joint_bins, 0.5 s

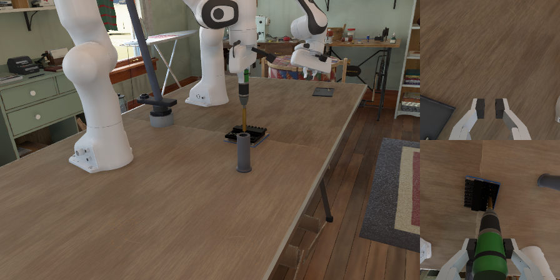R joints 29 -6 13 141 2 45 33, 409 -45 996, 0 0 -100, 14 -99 0, 35. L joints -31 14 3 135 33 51 -101, 485 527 878, 1 -49 -87, -72 -60 34, 14. Camera 875 -1063 1251, -47 79 -39, 87 49 -6

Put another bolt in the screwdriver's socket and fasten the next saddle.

128 129 128 128 128 127 128 80 140 144 104 115 84 89 195 45
